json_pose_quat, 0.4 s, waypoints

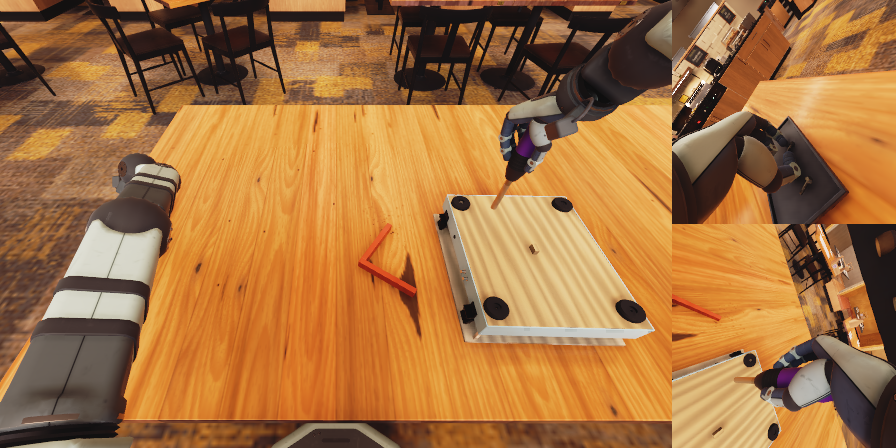R 508 -285 269, -4 -18 -98, 93 34 -10, 25, tips 13 15 105, 18 52 106, 4 53 106, -10 46 103. L 499 450 0, -6 6 -100, 94 -33 -8, 3, tips 14 -28 90, 15 -51 92, 5 -36 62, -8 -34 56. Base. Head 0 50. Camera 132 -1 557, 64 0 -77, 0 -100 0
{"right": {"position": [0.508, -0.285, 0.269], "rotation": [0.036, 0.567, 0.818, -0.087], "gripper": 0.025, "thumb": [0.013, 0.015, 0.105], "index": [0.018, 0.052, 0.106], "middle": [0.004, 0.053, 0.106], "ring": [-0.010, 0.046, 0.103]}, "left": {"position": [0.499, 0.450, 0.000], "rotation": [0.042, -0.816, -0.576, 0.009], "gripper": 0.003, "thumb": [0.014, -0.028, 0.090], "index": [0.015, -0.051, 0.092], "middle": [0.005, -0.036, 0.062], "ring": [-0.008, -0.034, 0.056]}, "base": [0.000, 0.000, 0.000], "head": [-0.001, 0.872]}

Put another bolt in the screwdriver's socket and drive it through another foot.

{"right": {"position": [0.507, -0.285, 0.269], "gripper": 0.010, "thumb": [0.013, 0.036, 0.099], "index": [0.017, 0.040, 0.101], "middle": [0.004, 0.045, 0.102]}, "left": {"position": [0.499, 0.450, -0.001], "rotation": [0.042, -0.816, -0.576, 0.010], "gripper": 0.000, "thumb": [0.014, -0.032, 0.091], "index": [0.015, -0.046, 0.092], "middle": [0.005, -0.036, 0.061]}}
